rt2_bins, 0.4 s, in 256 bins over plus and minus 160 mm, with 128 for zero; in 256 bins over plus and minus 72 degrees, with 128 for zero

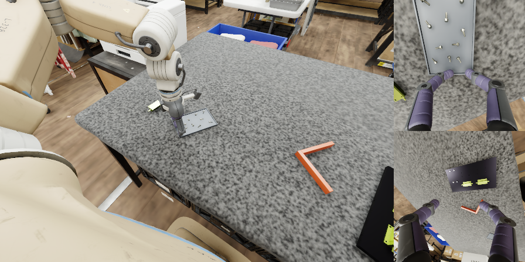R 393 -371 311, 34 1 -94, -82 50 -29, 80, tips 0 -49 146, 0 48 146. L 376 292 20, 4 -2 -100, -55 -84 0, 22, tips 0 20 146, 0 -19 147. Base. Head 33 51. Camera 103 40 460, 53 34 -78, 54 -84 0

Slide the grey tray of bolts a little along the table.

0 128 128 128 128 128 128 92 128 128 128 128 128 128 121 133 148 128 128 128 212 128 128 128 128 128 128 128 128 128 128 128
